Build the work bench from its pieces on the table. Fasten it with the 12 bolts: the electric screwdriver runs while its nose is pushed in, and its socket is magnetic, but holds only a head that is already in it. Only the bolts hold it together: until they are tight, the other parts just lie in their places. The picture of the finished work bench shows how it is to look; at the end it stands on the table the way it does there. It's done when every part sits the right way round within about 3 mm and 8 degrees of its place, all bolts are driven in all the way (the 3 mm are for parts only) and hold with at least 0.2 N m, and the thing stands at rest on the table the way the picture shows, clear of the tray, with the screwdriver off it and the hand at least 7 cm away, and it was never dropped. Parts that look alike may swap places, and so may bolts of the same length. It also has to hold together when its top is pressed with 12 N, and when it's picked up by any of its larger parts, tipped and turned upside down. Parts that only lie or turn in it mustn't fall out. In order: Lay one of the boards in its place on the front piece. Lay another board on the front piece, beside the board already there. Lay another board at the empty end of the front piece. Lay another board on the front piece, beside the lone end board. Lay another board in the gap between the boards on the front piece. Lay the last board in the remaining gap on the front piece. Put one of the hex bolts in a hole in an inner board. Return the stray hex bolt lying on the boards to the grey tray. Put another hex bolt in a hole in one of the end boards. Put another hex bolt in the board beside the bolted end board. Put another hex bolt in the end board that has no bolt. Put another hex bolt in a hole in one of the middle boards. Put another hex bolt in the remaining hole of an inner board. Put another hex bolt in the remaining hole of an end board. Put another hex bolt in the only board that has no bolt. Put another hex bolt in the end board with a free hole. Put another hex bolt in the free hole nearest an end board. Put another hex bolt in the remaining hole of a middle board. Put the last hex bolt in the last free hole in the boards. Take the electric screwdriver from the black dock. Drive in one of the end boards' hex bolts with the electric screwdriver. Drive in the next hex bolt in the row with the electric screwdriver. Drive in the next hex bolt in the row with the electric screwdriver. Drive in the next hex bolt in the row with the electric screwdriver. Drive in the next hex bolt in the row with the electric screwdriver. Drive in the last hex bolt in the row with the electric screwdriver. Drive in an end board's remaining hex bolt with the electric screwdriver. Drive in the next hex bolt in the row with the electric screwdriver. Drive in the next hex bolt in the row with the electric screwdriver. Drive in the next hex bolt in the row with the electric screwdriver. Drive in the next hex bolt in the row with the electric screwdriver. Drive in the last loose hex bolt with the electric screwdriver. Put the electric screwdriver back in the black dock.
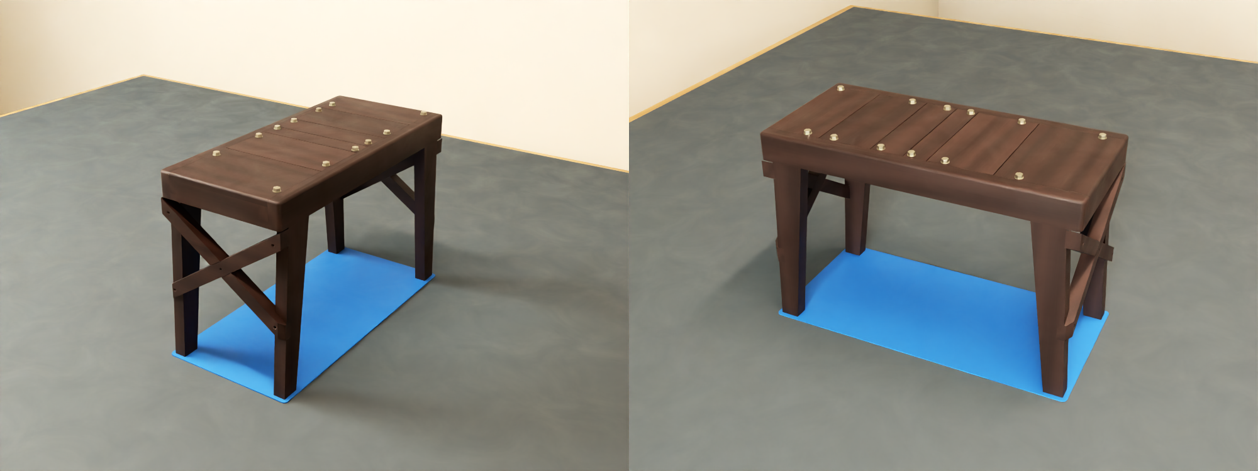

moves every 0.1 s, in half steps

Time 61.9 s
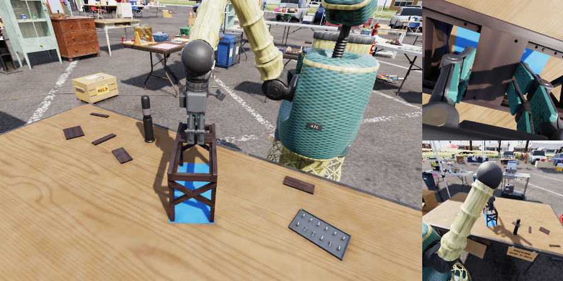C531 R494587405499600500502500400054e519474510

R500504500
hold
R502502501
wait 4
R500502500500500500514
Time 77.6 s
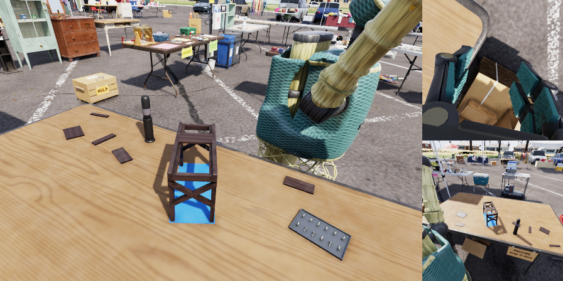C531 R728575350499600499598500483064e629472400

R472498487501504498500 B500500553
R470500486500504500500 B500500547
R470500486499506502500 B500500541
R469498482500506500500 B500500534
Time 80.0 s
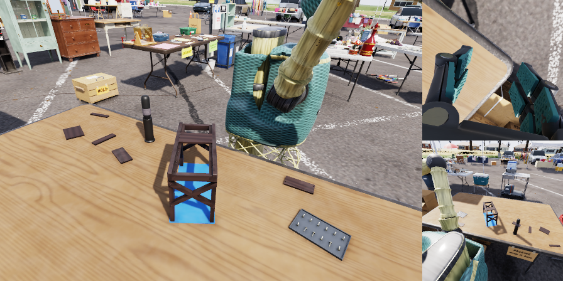C531 R695575382500600499599500488064e591472424

R461500481500506500500 B501500469
R463500482500506500500 B501500462
R462498484500506500500 B500500455
R462498486500506500500e472502500 B500500449
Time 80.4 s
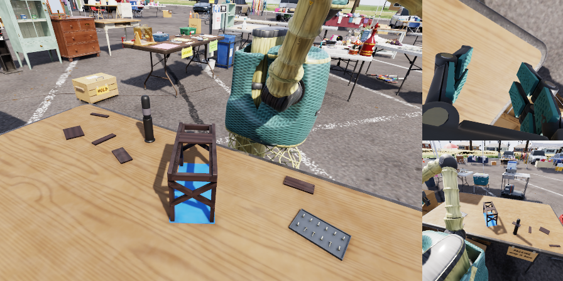C531 R668575369500600500596500472064e572472426

R462498489500506500500 B500500444
R466500490500506500500 B500500438
R468498494499506502500 B500500433
R469498497499506502500 B500500429
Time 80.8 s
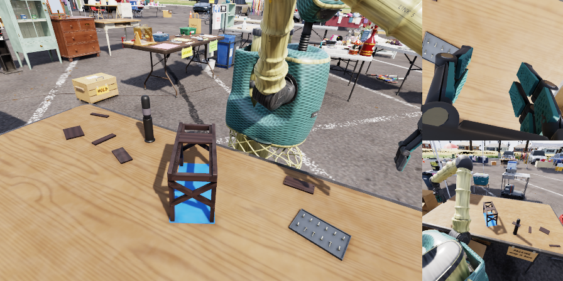C531 R626575359500600500587500451064e545472436

R473500498 B500500425
R476500498500504500500 B500500422
R479498501 B500500420
R483496504500502500500 B500500418
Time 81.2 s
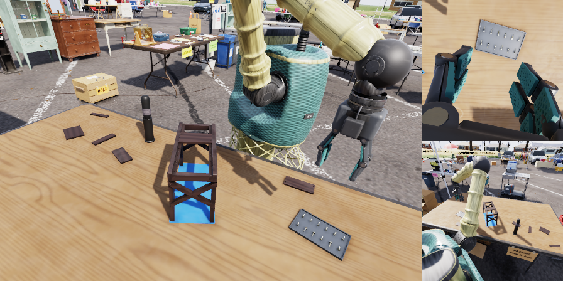C531 R576575360500600500572500430064e518472455

R488498505e429540482 B500500416
R489500504502502501500e400564474 B500500415
R487502500500502500500e436544486 B500500416
B500500416
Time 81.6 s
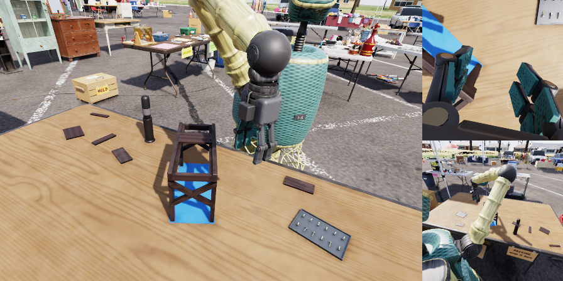C531 R526576373500600500551500414064e482480479

R513494503e510492501 B500500418
R520496501e533478498 B500500420
R519498495e541474495 B500500422
R514500493500498500500e537478490 B500500426
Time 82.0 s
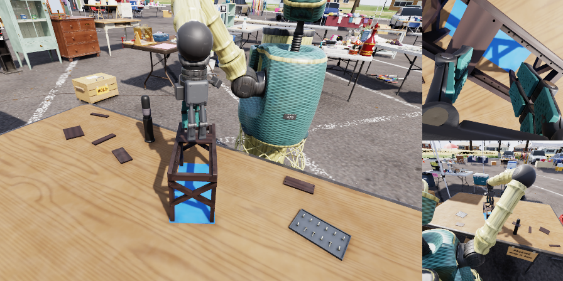C531 R490575397499600500528500404064e476476509

R505502491500496500500e530484486 B500500430
R505504488 B500500433
R518500484500496500500e521490481 B500500438
R524496481 B500500444
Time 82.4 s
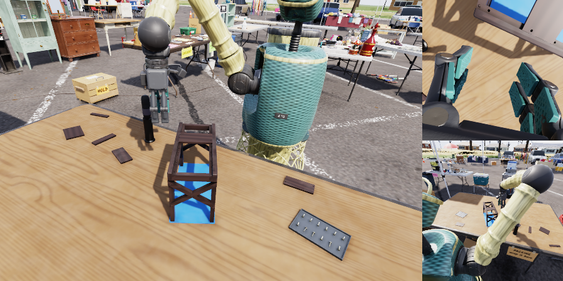C531 R463575420500600500511500401064e475474531

R524498478499496502500 B500500450
R522500474500494500500 B500500456
R523500472500494500500 B500500462
R526498469500494500500 B500500469
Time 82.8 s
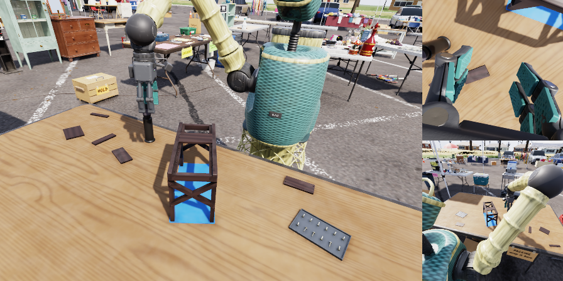C531 R451575434500600500501500400064e476473543

R527498468500494500500 B500500477
R527500465500494500500 B500500484
R527500465500494500500 B500500491
R525500466500494500500
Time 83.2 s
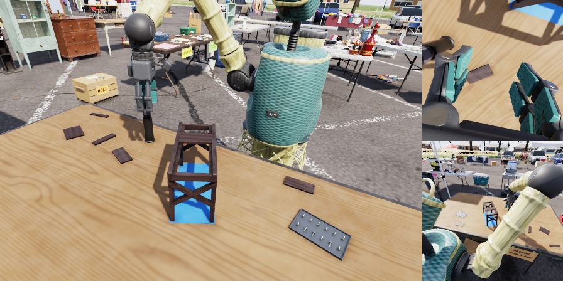C531 R451575435500600500500500400064e478472543

R523500470500494500500
R516500477
R510498488500498500500
R507498495
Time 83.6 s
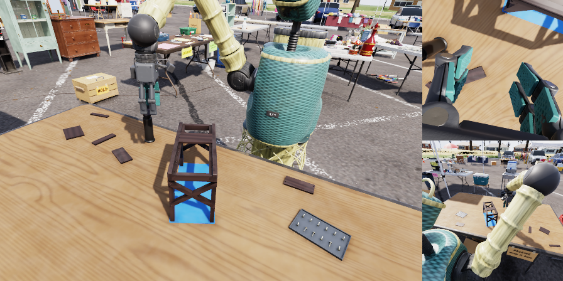C531 R454575430500600501503501400064e479472539

hold
hold
R500500500
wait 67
R500498500
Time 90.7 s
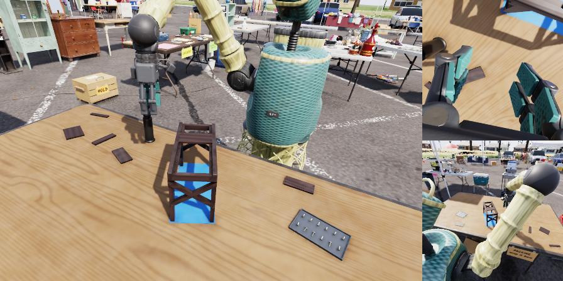C531 R455575430500600500504500400064e479472539

R502488501
R497482503
R477484512500496500500
R454496521500492500526
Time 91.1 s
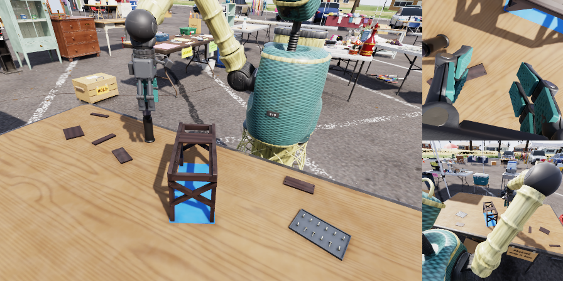C531 R451572432500600500506500400064e479472540

R431516533500482500500e452526533
R416532542500472500500
R409540544500462500500e429548542
R409542544500456500500
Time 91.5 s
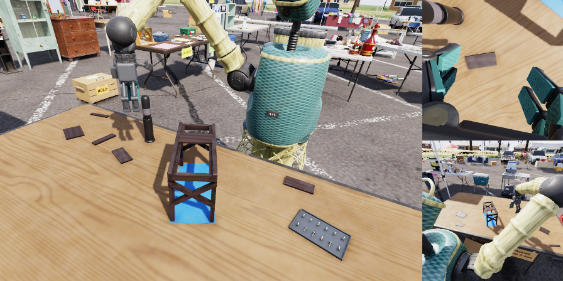C531 R436578439500600500524500403090e466480548

R410542545502450501500e429560545
R409542547502444501500
R409542547499438502500
R410542545499434502500e436570548
